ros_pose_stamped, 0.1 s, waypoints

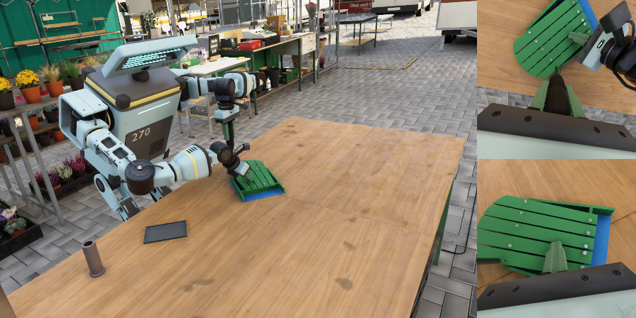R 521 134 807, 16 60 -79, 97 -25 0, 0. L 413 163 969, 0 0 -100, 0 -100 0, 31. Base. Camera 1285 -902 1484, -56 72 -41, 81 58 -9
right_pose: {position: {x: 0.5209, y: 0.1340, z: 0.8068}, orientation: {x: -0.747, y: -0.579, z: -0.259, w: 0.199}}
right_gripper: {position: 0.0000}
left_pose: {position: {x: 0.4132, y: 0.1632, z: 0.9692}, orientation: {x: 1.000, y: 0.002, z: 0.002, w: 0.001}}
left_gripper: {position: 0.0313}
base: {forward: 0.0000, left: 0.0000, turn_left: 0.000}

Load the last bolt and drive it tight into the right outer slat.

right_pose: {position: {x: 0.5210, y: 0.1341, z: 0.8050}, orientation: {x: -0.748, y: -0.578, z: -0.259, w: 0.200}}
left_pose: {position: {x: 0.4132, y: 0.1632, z: 0.9682}, orientation: {x: 1.000, y: 0.002, z: -0.001, w: 0.009}}
left_gripper: {position: 0.0000}
base: {forward: 0.0003, left: -0.0001, turn_left: 0.000}
